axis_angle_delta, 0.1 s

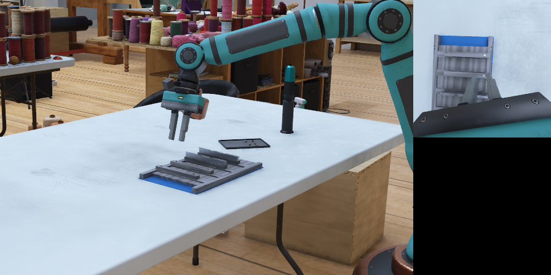R 689 471 99, -5 34 -94, 98 22 3, 20. Base. Camera -409 1958 572, 54 -80 -25, -83 -56 2

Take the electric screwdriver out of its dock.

position: -0.6 -6.6 2.3; rotation: -0.15 -0.04 0.99 14.5
base: 0.0 0.0 0.0
